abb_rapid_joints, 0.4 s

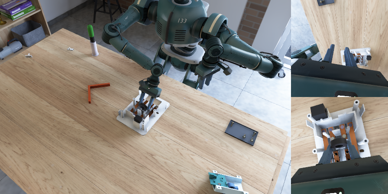R joints 90 1 -115 100 -128 75 113, 442 53 49, 54 -1 -84, -1 -100 1, 45. L joints 82 74 -56 126 -76 113 124, 331 310 266, 0 0 -100, 94 -35 0, 31. Torso joints 343. Base. Camera 1104 520 1027, -55 -38 -75, -57 82 0
T_ROB_R: MoveAbsJ [90.5,0.8,-115.4,100.4,-127.7,75.1,112.6], vmax, fine, tool0;
T_ROB_R: g_MoveTo 45.3;
T_ROB_L: MoveAbsJ [81.9,73.5,-55.8,125.6,-75.8,112.6,123.9], vmax, fine, tool0;
T_ROB_L: g_MoveTo 31.4;
Set_torso [343.2];
Set_base [0.0,0.0,0.0];

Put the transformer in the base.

T_ROB_R: MoveAbsJ [89.8,0.6,-115.9,100.0,-128.9,74.8,113.1], vmax, fine, tool0;
T_ROB_R: g_MoveTo 35.4;
